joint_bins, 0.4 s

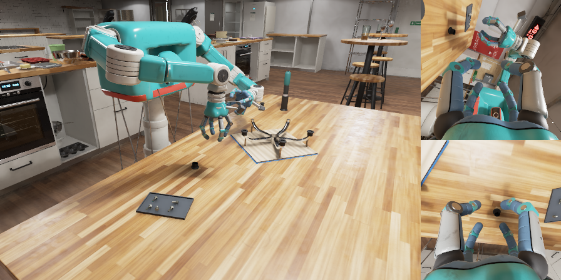R joints 76 44 -78 97 -97 81 14, 458 -152 139, 1 0 -100, -58 -82 0, 50, tips 0 -31 123, 31 0 123, 0 32 123, -31 0 123. L joints 27 43 -43 97 -38 47 -26, 404 72 189, 0 -100 0, 93 0 37, 50, tips 0 32 123, 32 0 123, 0 -31 123, -32 0 123. Torso joints 466. Base. Camera 930 -890 512, -51 76 -41, 83 56 0

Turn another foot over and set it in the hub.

103 150 116 173 100 113 154 102 128 128 128 128 128 128 128 128 128 128 128 128 128 128 128 128 128 128 128 100 128 128 128 128 128 128 128 128 128 128 128 128 128 128 128 128
